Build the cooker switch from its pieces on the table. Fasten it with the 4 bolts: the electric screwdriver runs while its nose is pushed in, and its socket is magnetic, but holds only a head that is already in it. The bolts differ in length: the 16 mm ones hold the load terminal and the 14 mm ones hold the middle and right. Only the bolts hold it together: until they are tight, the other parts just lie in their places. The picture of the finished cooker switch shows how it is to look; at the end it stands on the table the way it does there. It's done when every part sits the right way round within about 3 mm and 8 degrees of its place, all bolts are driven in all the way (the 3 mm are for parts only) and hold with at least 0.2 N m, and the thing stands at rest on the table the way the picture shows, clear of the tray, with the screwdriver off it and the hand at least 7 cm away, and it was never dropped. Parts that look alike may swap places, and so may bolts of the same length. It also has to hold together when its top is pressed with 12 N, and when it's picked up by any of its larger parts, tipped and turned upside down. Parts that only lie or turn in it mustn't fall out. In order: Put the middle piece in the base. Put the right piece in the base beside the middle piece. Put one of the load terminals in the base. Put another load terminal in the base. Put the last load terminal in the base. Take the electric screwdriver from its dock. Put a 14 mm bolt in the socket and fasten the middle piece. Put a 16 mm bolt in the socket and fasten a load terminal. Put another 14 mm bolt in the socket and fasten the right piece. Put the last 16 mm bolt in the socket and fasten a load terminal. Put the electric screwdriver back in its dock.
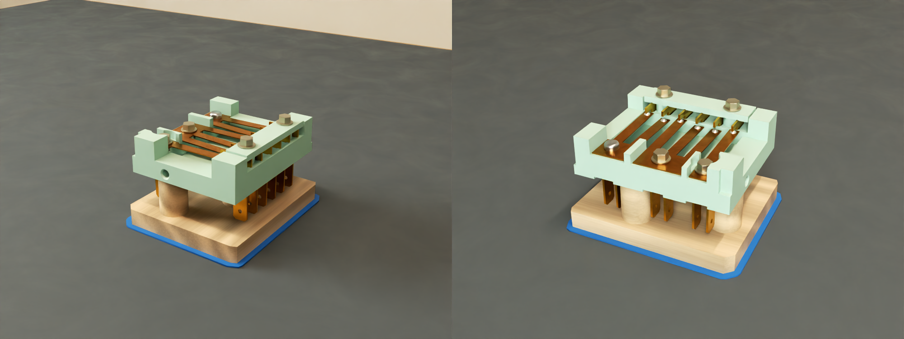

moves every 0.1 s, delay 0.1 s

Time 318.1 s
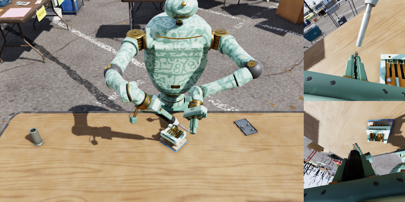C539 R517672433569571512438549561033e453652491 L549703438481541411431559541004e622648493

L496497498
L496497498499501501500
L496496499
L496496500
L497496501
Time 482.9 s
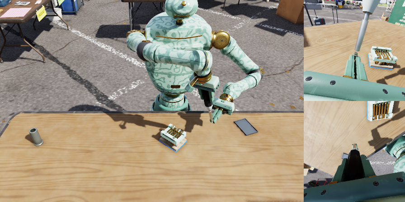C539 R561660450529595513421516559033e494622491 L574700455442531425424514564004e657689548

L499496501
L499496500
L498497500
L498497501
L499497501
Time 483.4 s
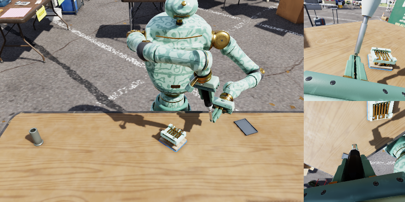C539 R561660450529595513421516559033e494622491 L574699455442532425424514564004e656689547

L500496500
L500496500
L499496500
R500498501500500500500 L500499501500500500500
L500499501499500500500
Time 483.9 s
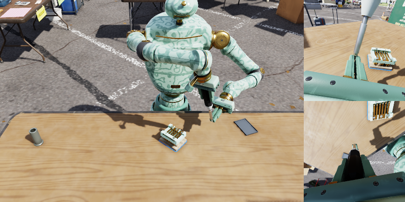C539 R561659449529595513421516559033e493621491 L574698455442532425424514564004e657688547

R500499501
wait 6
L499499501
hold
L498499500499501501500
L497499499
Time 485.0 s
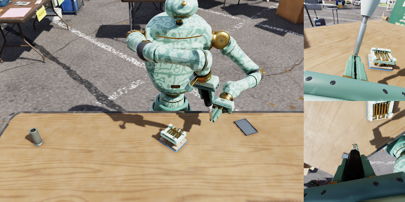C539 R561659449529595513421516559033e494621491 L573698455442531425424514564004e656689547

L497500499500500500500
L498499499501500499500
L499499499502500498500
L500499500503499497500
L501498501505499496500
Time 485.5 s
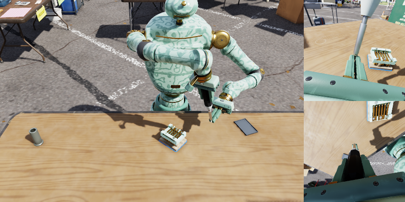C539 R561659449528595512421516559033e494621491 L573698454443535425424514564004e656688545

L501498502505499496500
L501498502505499496500
L501498502505499496500
L501497502504499496500
L499495501502500498500
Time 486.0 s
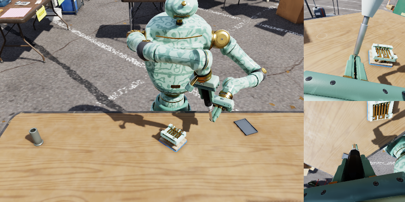C539 R561659449529595513421516559033e494621491 L574698455448546428424514564004e657685540

L498494500
L498493500
L498493501
hold
hold
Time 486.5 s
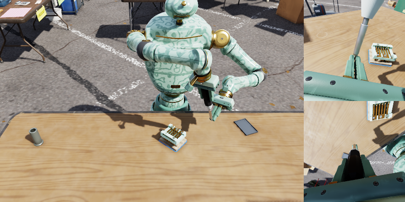C539 R561658449529595514421516559033e494621491 L573697455448548429425514564003e656684539

L499497501
L500501502
L500501502
L500502502
hold
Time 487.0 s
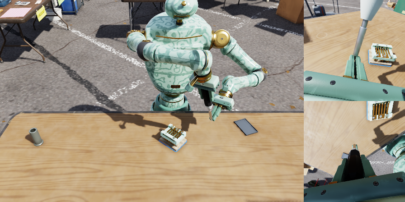C539 R561659450529595514421516559033e494621491 L573697456448546428425514564004e657685540

hold
L500500501
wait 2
L500501501500500500514
hold
L500500501
hold
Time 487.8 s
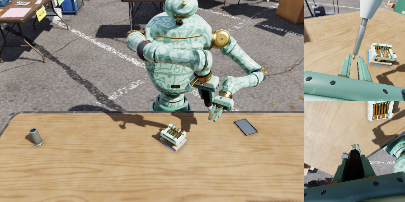C539 R561659449529595513421516559033e494621491 L573698456448546428424514564018e657685540

hold
hold
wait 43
R499497501 L500499502
R498494500 L503497505501500500500
R494491500 L507494508503501500500
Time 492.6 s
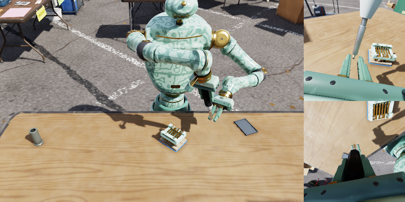C539 R561659449529595513421516559033e494621491 L573697456448546429425514564018e657684541

R485491501 L514488513505502502500
R474492501499500500500 L519484517507502503500
R462498500499500501500 L521482515508502503500
R454505499499500502500 L519482511508503503500
R450511499499500502500 L514487506506502502500
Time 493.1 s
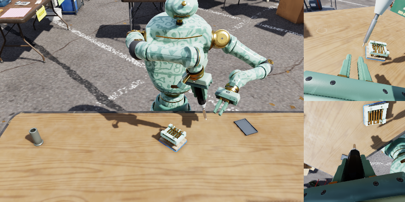C539 R549657449528595512421516559033e477620490 L582690463444552435426504567018e668668546

R449513499499500502500 L508492502503501501500
R449512500499500502500 L503496501501501501500
R450511500499500502500
R452511500499500502500
R456512499499500502500
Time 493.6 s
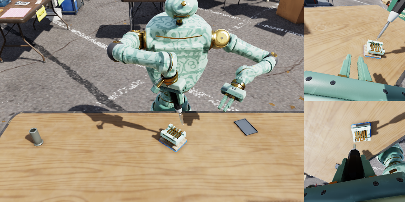C539 R522664448525596509420515558033e454623492 L585688464441553439427499569018e669665547

R466514499498500502500
R479516500499500503500
R491517502499500503500
R500515503
R502508503500500501500
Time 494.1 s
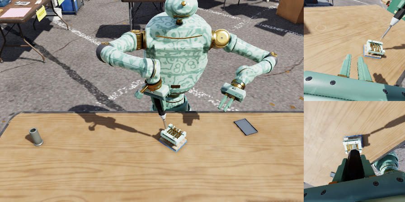C539 R510673448521598506420513558033e446627494 L585688464441553439427499569018e669665547

R501502502500500501500
R501500501
hold
hold
hold
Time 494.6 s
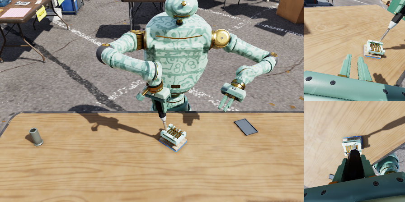C539 R510675448519598506420512558033e446627494 L585688464441553439427499569018e669665547

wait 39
R499499502
R499500502
R499501502
R499501501501500499500
R499501501
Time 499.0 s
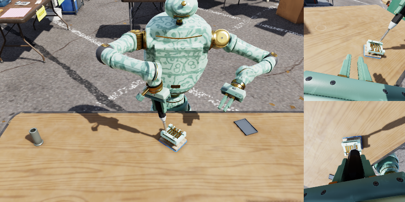C539 R510676449520598507420512558033e446628494 L585688464441553439427499569018e669665547

hold
R500500501
R500501500
R500501500
R500498501
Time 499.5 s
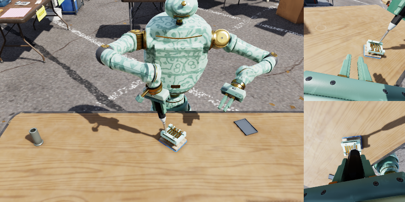C539 R510677449520598507420512558033e446629494 L585688464441553439427499569018e669665547

R500498501
hold
hold
hold
hold
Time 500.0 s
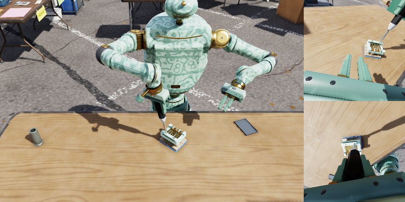C539 R510677449520598507420512558033e446629494 L585688464441553439427499569018e669665547

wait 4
R499499500
R499499500500499501500
R498499500
R499498500499500501500
R502497501499500503500
R506496503498500506500
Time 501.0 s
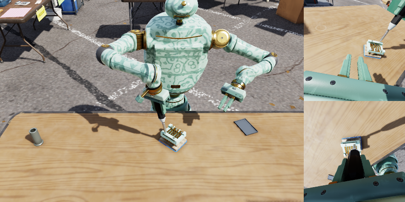C539 R510677448519598507419512558033e446628494 L585688464442553439427499569018e669665547

R511496505497500508500
R515497506497500509500
R516497507497500510500
R514498506497500509500
R509500504498500505500
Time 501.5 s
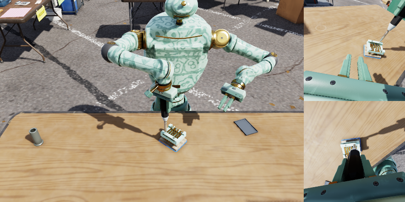C539 R516676451503600502418501557033e456622492 L585688464442553439427499569018e669665547

R504501502
hold
hold
hold
hold
hold
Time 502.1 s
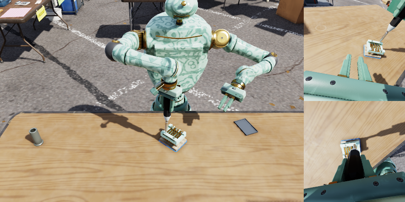C539 R518676451499600500418499557033e458622491 L585688464441553439427499569018e669665547

hold
hold
hold
hold
hold
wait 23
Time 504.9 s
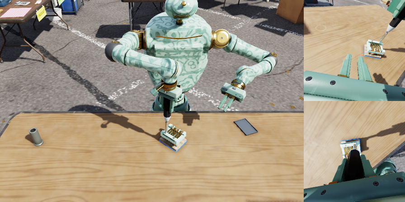C539 R518677451500600500418500557033e457622491 L585688464441553439427499569018e669665547

hold
hold
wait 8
R500497501
R499496501
R498494500501500499500
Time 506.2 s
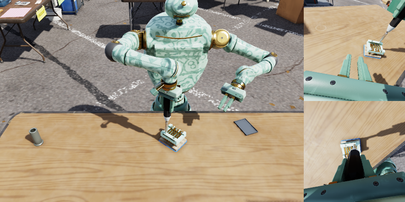C539 R518676451500600500418500557033e457622491 L585688464441553439427499569018e669665547

R496494499501500497500
R493494498502500495500
R489497496502500493500
R488498495503500492500
R487499496503500491500
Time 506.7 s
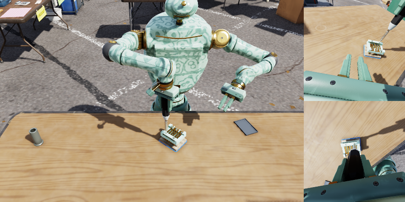C539 R514675450508600504418505557033e452624493 L585688464441553439427499569018e669665547

R488499497503500492500
R491499498502501494500
R495498499501500497500
R498499500500500499500
hold
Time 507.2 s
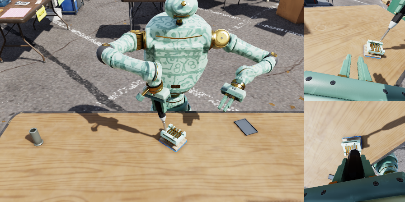C539 R510675448519598508419511558033e447627494 L585688464442553439427499569018e669665547

hold
R500498501
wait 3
R500500501
R500502502
R500502501
R500501501
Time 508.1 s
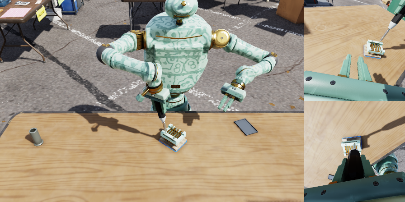C539 R510676449519598507419511558033e446628494 L585688464441553439427499569018e669665547

R501501501
R500501501
R500501501
R500501501500500499500
hold
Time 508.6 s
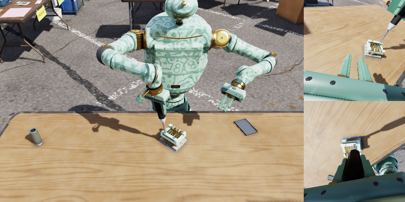C539 R510678448519598507419511558033e446629494 L585688464441553439427499569018e669665547

hold
hold
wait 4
R502498501500500501500
R505497502499500504500
R509497504497500507500
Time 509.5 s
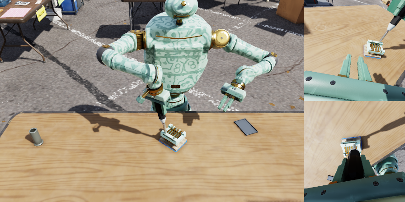C539 R511678449517598507419510558033e448628493 L585688464442553439427499569018e669665547

R513498505496500510500
R514498506496500510500
R512498504497500509500
R508498503498500507500
R504498502
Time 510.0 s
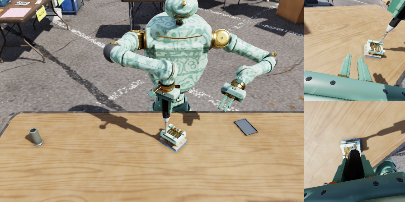C539 R517677451501600502418500557033e457623491 L585688464442553439427499569018e669665547

hold
hold
hold
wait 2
R499501500
R499504500
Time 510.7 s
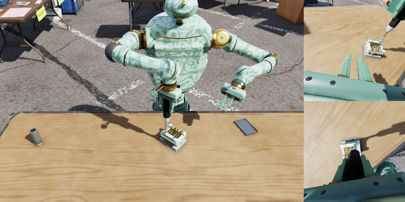C539 R517677451500600501418499557033e457623491 L585688464441553439427499569018e669665547

R499505501
R500506501
hold
R500504500500500501500
hold
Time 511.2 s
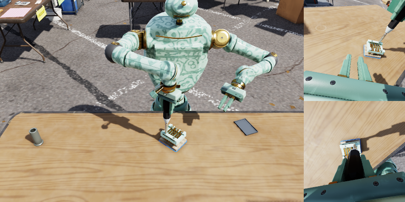C539 R517679451500600501418499557033e457624491 L585688464442553439427499569018e669665547

R499504500
hold
R499505500
hold
hold
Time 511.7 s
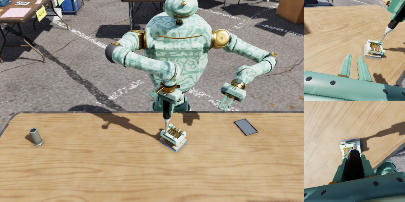C539 R517680451500600501418499558033e457624491 L585688464441553439427499569018e669665547

hold
R499505500
hold
hold
hold
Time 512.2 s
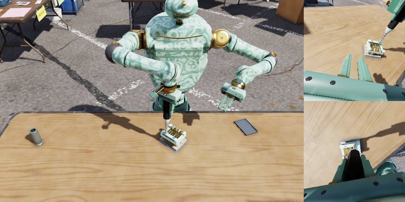C539 R518680451500600501418499558033e457625491 L585688464441553439427499569018e669665547

R499505500
hold
hold
R499505500
hold
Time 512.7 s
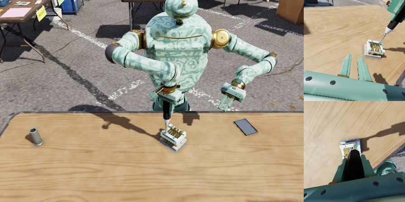C539 R517680451500600501418499558033e457625491 L585688464441553439427499569018e669665547

R499505500
hold
R499505500
hold
R499505500
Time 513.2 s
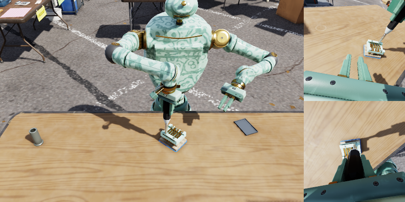C539 R517680451500600501418499558033e457625491 L585688464441553439427499569018e669665547

R499505500
hold
R499505500
R499505500
hold
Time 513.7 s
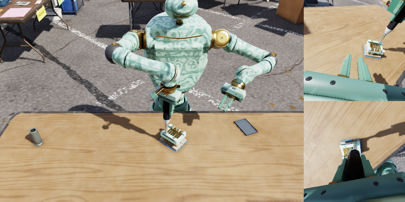C539 R517681451500600501418499558033e457625491 L585688464441553439427499569018e669665547

R499506500
hold
R499505500
hold
hold
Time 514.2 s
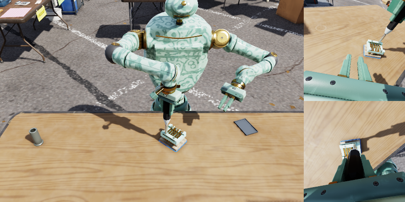C539 R518681451500600501418499557033e457625491 L585688464441553439427499569018e669665547

hold
hold
hold
hold
hold
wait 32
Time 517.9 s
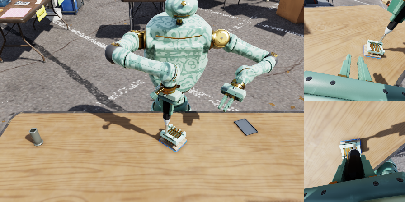C539 R518681451500600501418499558033e457625491 L585688464441553439427499569018e669665547

hold
hold
hold
hold
hold
